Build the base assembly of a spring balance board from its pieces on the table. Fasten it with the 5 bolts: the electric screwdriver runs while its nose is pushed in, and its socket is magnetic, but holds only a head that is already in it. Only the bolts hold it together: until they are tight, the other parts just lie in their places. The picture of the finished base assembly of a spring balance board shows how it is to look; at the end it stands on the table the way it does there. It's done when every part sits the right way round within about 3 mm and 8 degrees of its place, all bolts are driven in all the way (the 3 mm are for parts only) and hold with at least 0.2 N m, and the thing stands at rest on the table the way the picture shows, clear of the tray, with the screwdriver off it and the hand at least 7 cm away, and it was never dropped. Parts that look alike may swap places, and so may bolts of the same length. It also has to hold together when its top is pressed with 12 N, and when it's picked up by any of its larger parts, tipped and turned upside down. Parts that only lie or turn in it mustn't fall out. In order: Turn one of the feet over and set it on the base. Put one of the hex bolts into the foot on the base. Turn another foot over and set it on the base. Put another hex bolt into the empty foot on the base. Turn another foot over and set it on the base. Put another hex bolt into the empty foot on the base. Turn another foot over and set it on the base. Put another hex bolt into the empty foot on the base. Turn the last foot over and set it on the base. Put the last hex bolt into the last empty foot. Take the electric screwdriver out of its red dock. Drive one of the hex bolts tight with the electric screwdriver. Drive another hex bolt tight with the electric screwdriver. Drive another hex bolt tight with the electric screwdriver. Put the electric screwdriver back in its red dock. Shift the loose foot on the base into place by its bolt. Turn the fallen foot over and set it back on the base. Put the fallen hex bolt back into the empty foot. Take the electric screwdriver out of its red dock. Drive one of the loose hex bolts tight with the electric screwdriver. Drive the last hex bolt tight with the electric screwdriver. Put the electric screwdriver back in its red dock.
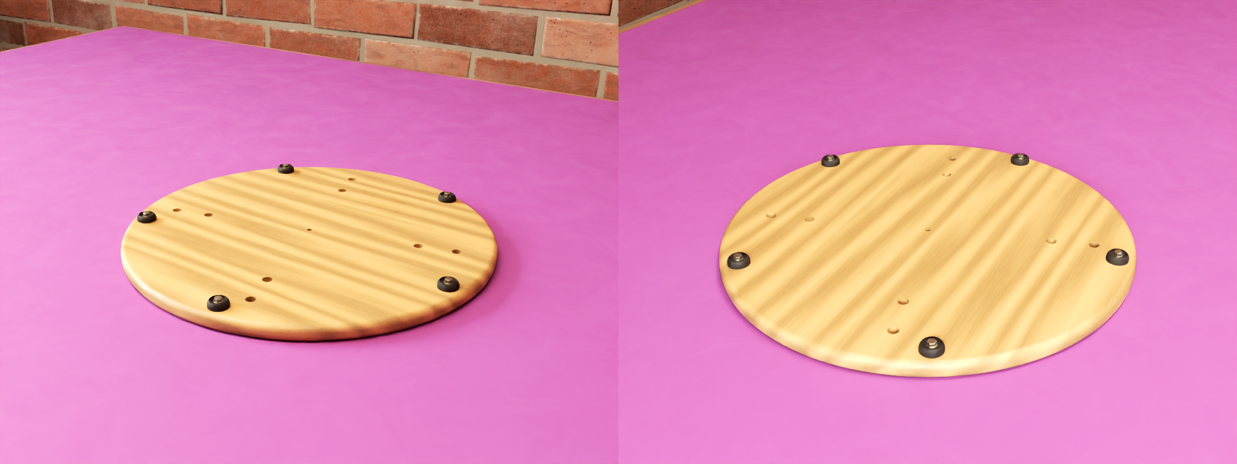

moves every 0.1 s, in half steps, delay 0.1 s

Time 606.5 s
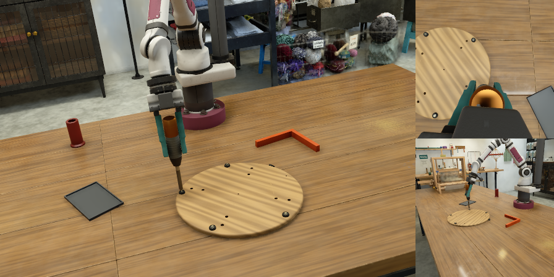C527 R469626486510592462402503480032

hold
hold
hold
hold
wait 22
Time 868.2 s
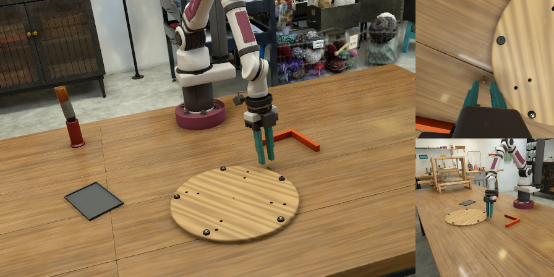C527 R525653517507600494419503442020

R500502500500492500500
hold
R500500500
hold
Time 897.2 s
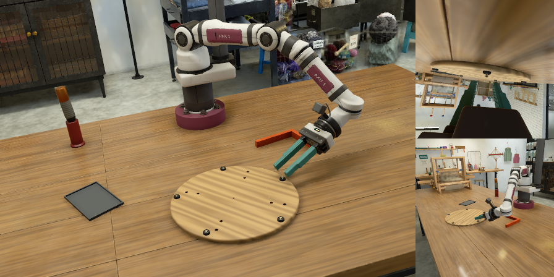C527 R531648495421544458550508414030

R507502498541512439500
R505500498538512435500
R501500503533512436500
R498502506528512438500
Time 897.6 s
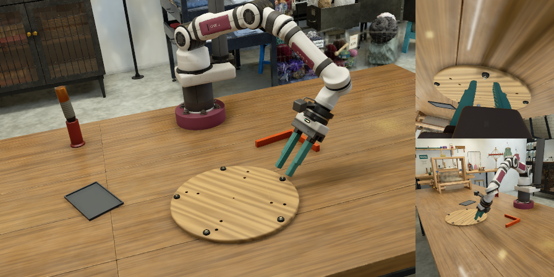C527 R532648495451586486548513413030

R500502506522512442500
R502502505517510451500
R504500501509508461500
R503500499504508472500
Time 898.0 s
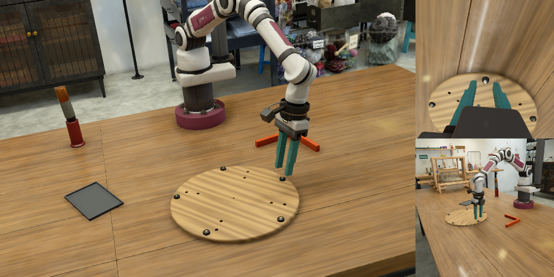C527 R532649495484599500546508411030

R503502499500506483500
R503502499499502491500
hold
R500500500501500498500
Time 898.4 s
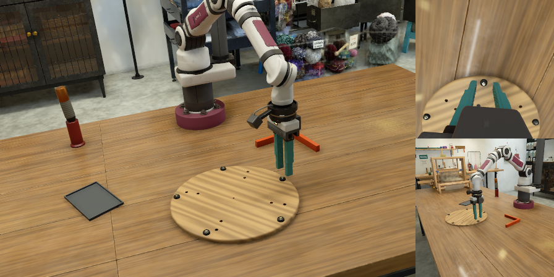C527 R532649495498600501543502410030

hold
hold
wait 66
R496498500500502500500
R491492501502504501500
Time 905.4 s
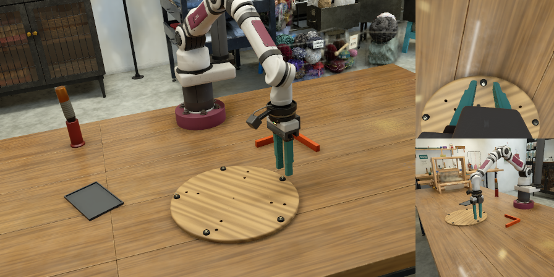C527 R532649495499600502543502410030

R478486507504508500540
R459482512509514499500
R436480521511522498500
R417478526513530499500
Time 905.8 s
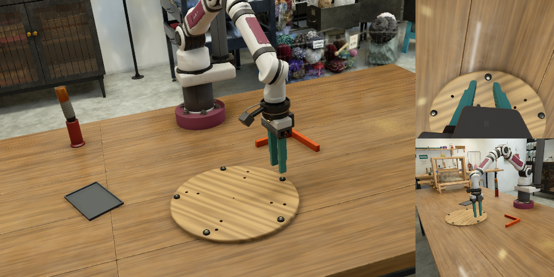C527 R528646496500600505537505407037

R409476531516534498500
R407476535516534498500
R406474539516536498500
R405470541514536497500
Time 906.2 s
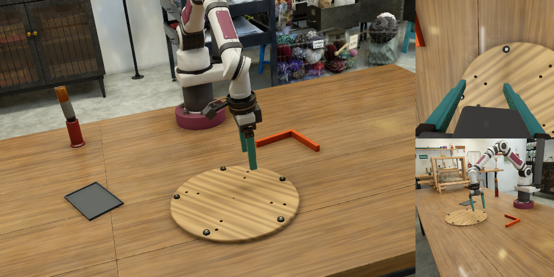C527 R509641502505599514515513402070

R406468543512534496500
R410468545510534497500
R412466545508534497500
R412462545505532498500
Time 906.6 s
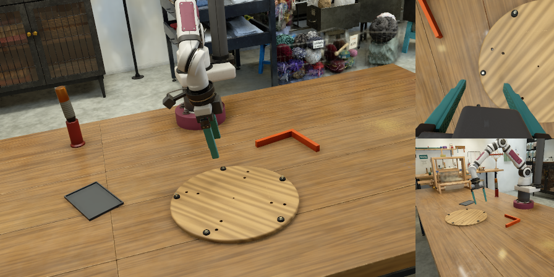C527 R489635511514597519490521403070

R412458545503532499500
R416460547501532498500
R416460547498530499500
R412460545495528502500
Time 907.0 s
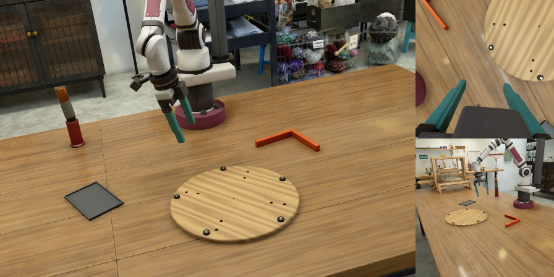C527 R471626520521596516467522408070

R409460542492528503500
R407458541492528505500
R407458541491530507500
R405458541490530509500
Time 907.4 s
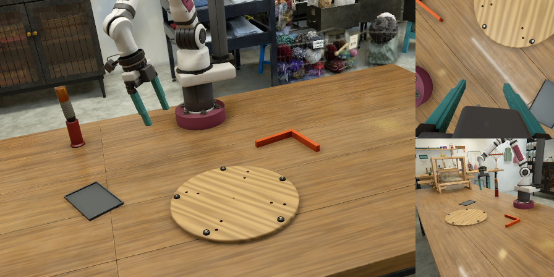C527 R452617530523597504448516416070

R405460541489530511500
R405462541489530511500
R407466541491532512500
R407470541492534510500
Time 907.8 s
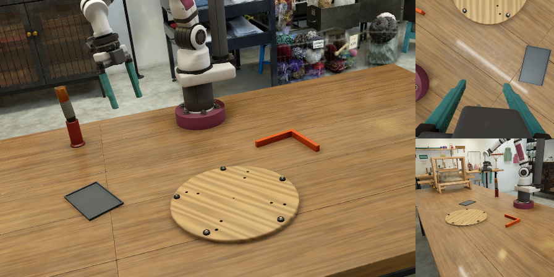C527 R432609538517598490430505429070

R406472545490536509500
R405476547490538509500
R405480551493540508500
R408484555492542503500
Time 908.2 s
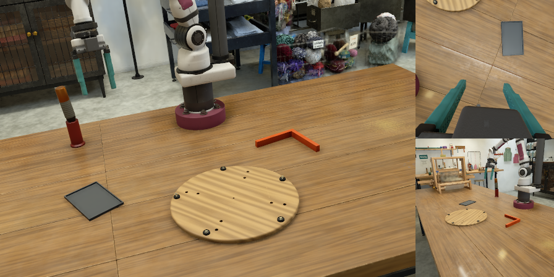C527 R412603548508598479413496450070

R412490561491544501500
R416496568490548498500
R421504572491548496500
R428510569491546496500
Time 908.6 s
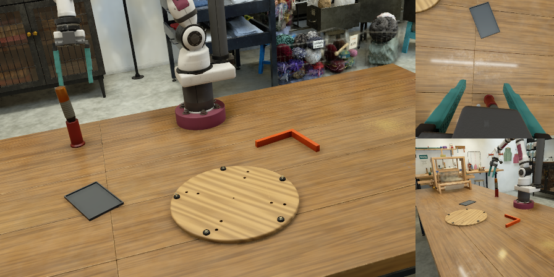C527 R392600562499595470401495485070

R438514560491542495500
R451516550491538495500
R466516538493528495500
R477512526495518496500
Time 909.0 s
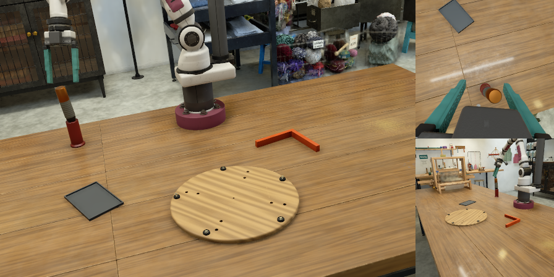C527 R380603574495593464401500515070

R485508516498512499500
R495504509500506500500
R499500502
hold
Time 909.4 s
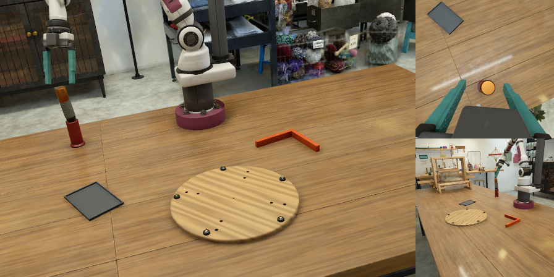C527 R378605577493592462402502521070

hold
hold
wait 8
R500502500
R500510500
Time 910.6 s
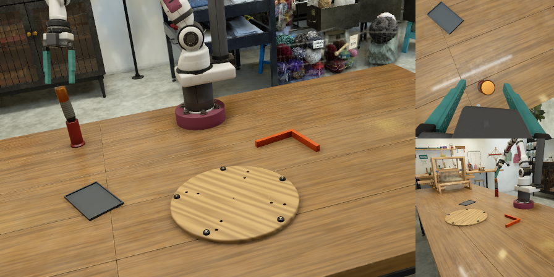C527 R378605577493592462402502521070

R500522500
R500536500
R500548500500500500496
R500558500
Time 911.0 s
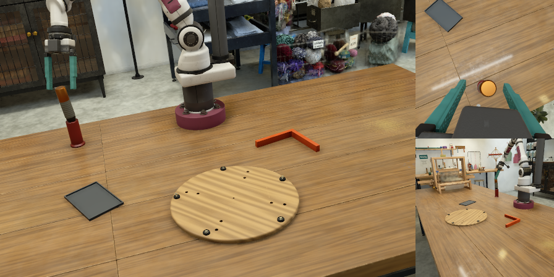C527 R378611577494592462402502521070

R501562503500500500488
R501558503
R499548502502500501492
R499540502
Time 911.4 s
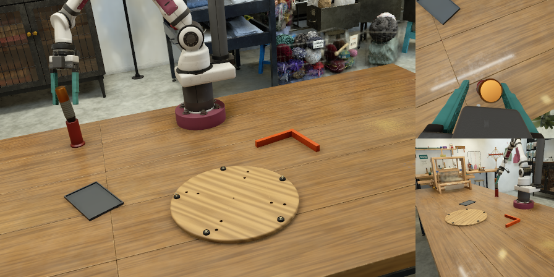C527 R378623577494592462402502521051

R502530501500500500494
R500522500
R498514499
R500506500
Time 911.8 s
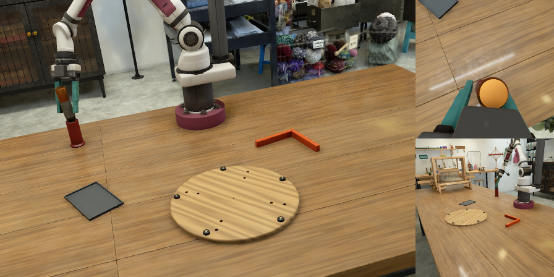C527 R378630577494593463402502521044

R500504500
hold
hold
R500498500499500502460
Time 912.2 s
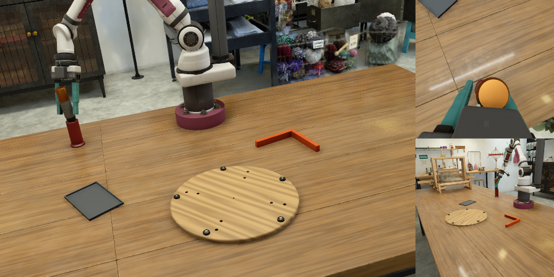C527 R378630577494593463402502521044

R500500500499500502460
R500500500500500500460
R500500500500500500460
hold
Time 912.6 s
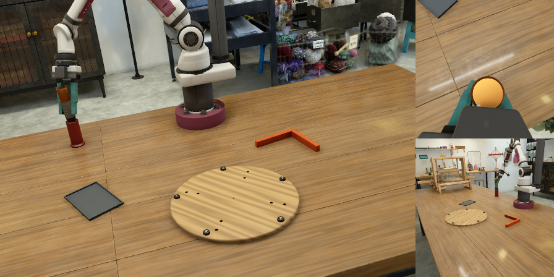C527 R378630577494592462402502521032

hold
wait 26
R499490502
R499478502
R500466500
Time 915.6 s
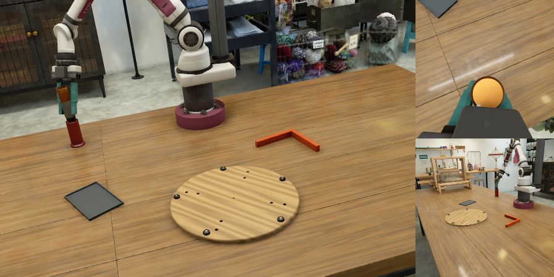C527 R378629577493592462402501521032

R500458500
R500456500501500498500
R501454498
R499454497500500500500
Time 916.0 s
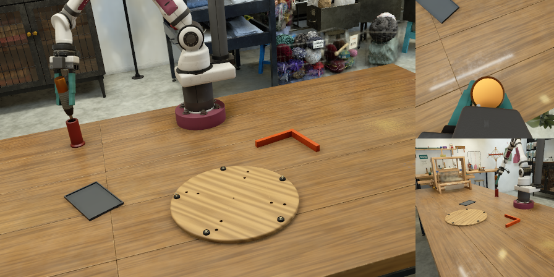C527 R378622577493593463402502521032

R498454499
R498454499
R501456498
R513464477501498498500
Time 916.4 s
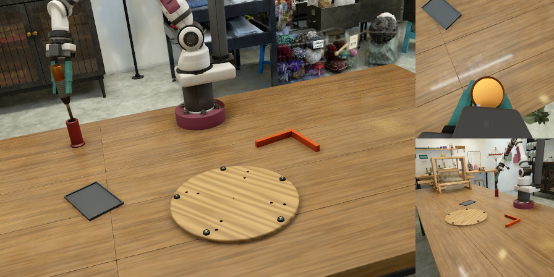C527 R378612577493593463402502521032

R529478451502496494500
R548490431505492493500
R562496421505492491500
R571498420504490491500
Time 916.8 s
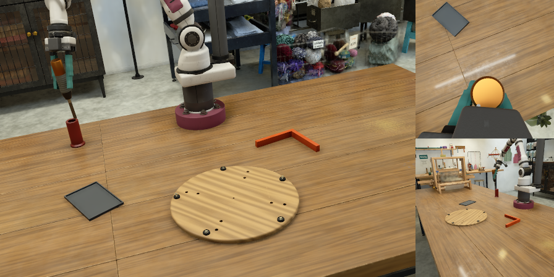C527 R384607568497594465402504519032

R577502422504490491500
R579506423504490491500
R581508422503490493500
R581510422501488492500
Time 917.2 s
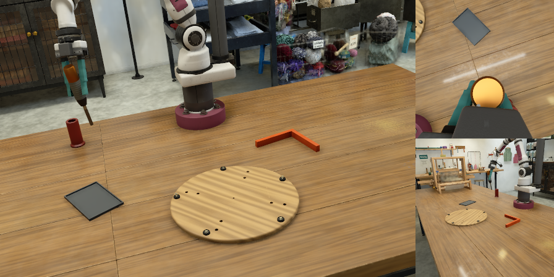C527 R402608549506595470401510511032

R581512424501488492500
R581516424500488494500
R581518424500488496500
R579520423499488497500
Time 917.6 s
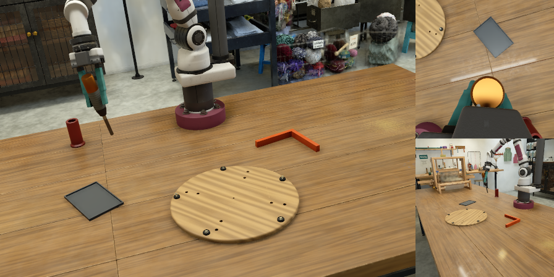C527 R417610535511595472401513504032

R578520421498488499500
R574520419496488500500
R568520417495490502500
R567518414494490504500
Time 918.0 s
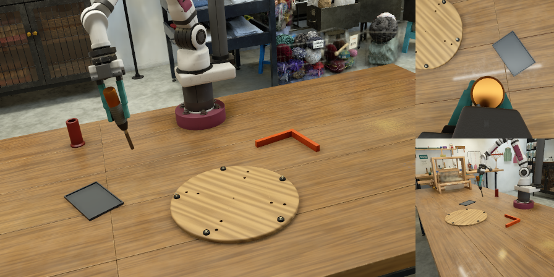C527 R433615518514595473401513496032

R567514414492490505500
R573512417489490506500
R578510421489490506500
R580508430490490505500
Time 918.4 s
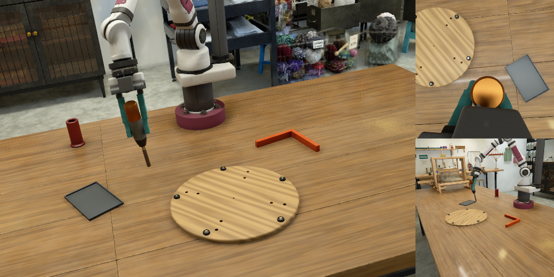C527 R450619498511595470401507487032

R576504441490492503500
R567504453491494501500
R557504464493494502500
R539506476494494500500
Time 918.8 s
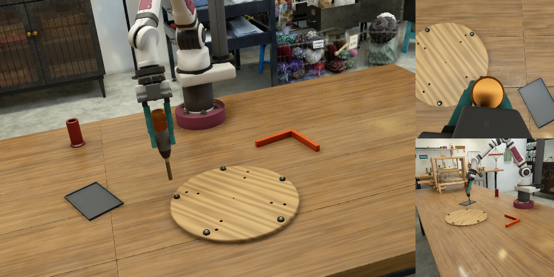C527 R464620488510593466402504482032

R522508487
R510506495
hold
hold
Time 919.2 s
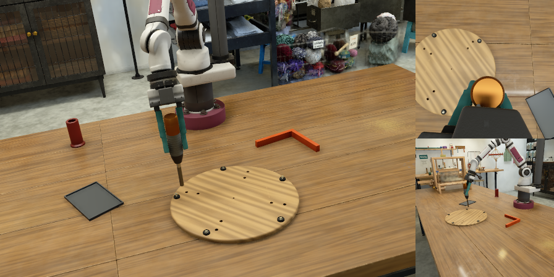C527 R470622484511592463402503480032

hold
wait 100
R496498499497500501500
R492500499496500500500
R487502501494500498500
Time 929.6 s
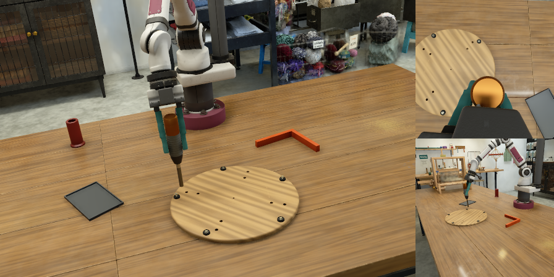C527 R469622484510592462402503480032

R482502502491500495500
R482504502491502495500
R483504500493502495500
R485504499495500496500
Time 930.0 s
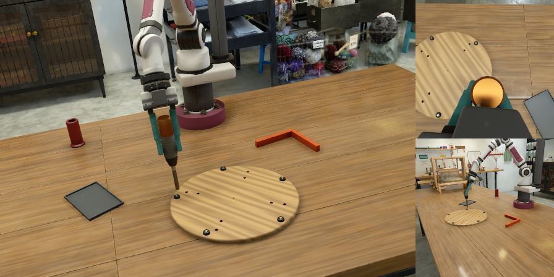C527 R466623484513589457402505480032

R491506501497500497500
R495506502496500499500
R497504501
hold
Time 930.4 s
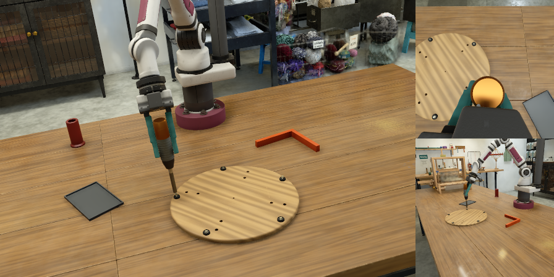C527 R464625484515588454402506480032

hold
hold
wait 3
R500502500
R500506500
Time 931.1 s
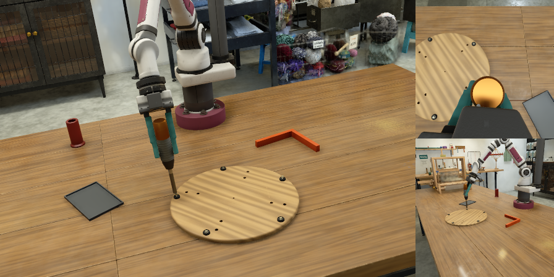C527 R464625484515588454402506480032

R502508501
R501508503
R499510502
R500510500
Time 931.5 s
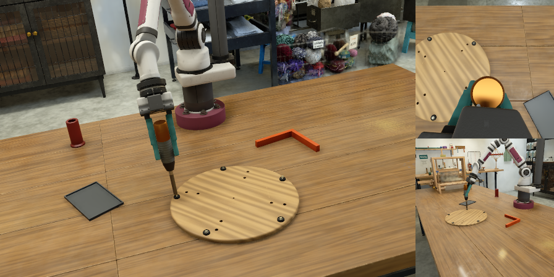C527 R464626484515587454402506480032

hold
hold
R501506498
R498508499
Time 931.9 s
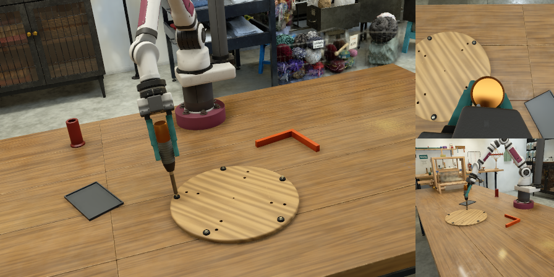C527 R464627484515588454402507480032

hold
hold
R497508501
hold
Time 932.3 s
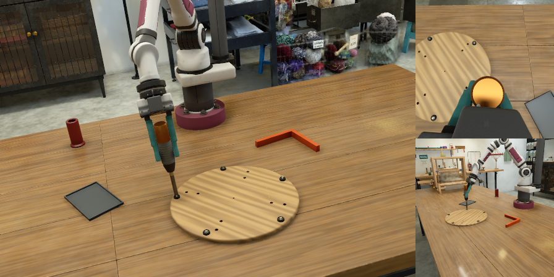C527 R464627484516587454402507480032

R497508501
R498508499
hold
R499508502
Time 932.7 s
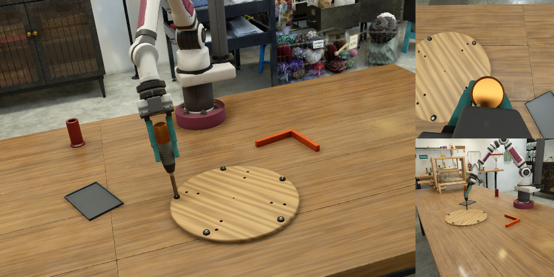C527 R464627484516587454402507480032

R499508502
hold
R497508501
hold
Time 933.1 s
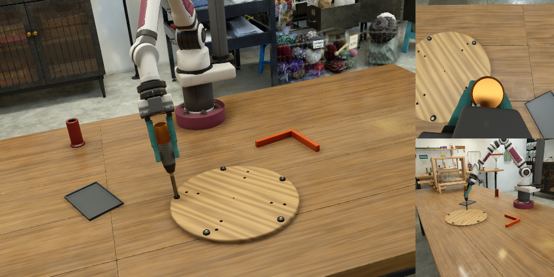C527 R464628484516587454402507480032

hold
hold
hold
hold
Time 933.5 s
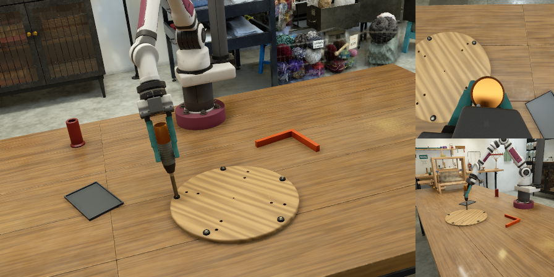C527 R464628484516587454402507480032

R500508500502500505500
hold
R500508500502500505500
R501508498503500508500
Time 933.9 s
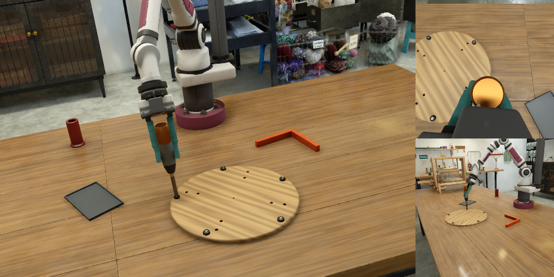C527 R464628484515588455402506480032

R503510499503500508500
R500510500503500508500
R500508500
R500508500502500505500
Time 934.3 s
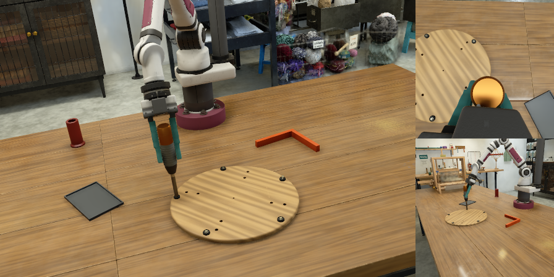C527 R465628484512589456402503480032

hold
R497510501
hold
hold
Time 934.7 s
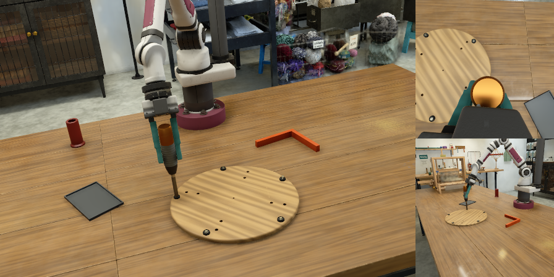C527 R465628483511590457402503480032

hold
hold
hold
hold
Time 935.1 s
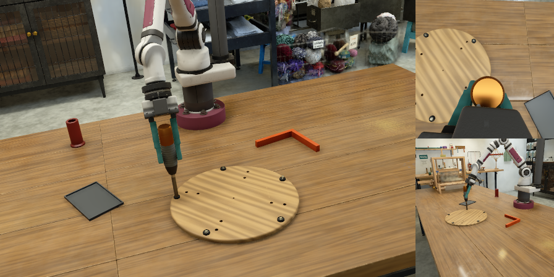C527 R465628483511590457402503480032

R497510501
hold
R497508503
hold
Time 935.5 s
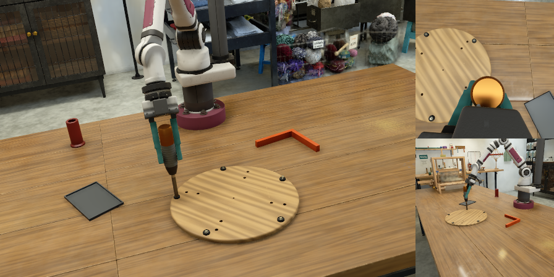C527 R466629484512590457402502479032

hold
hold
R497510501
hold
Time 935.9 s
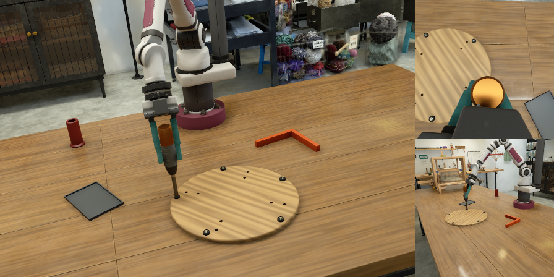C527 R465628484511589457402503480032

hold
hold
hold
hold
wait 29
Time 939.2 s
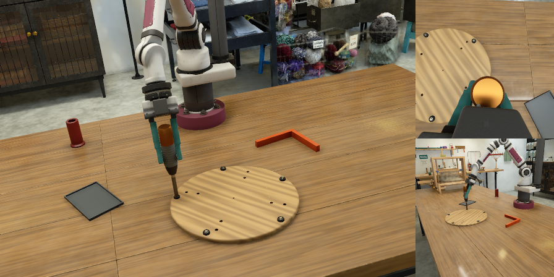C527 R466629484511589457402503480032

hold
hold
hold
hold
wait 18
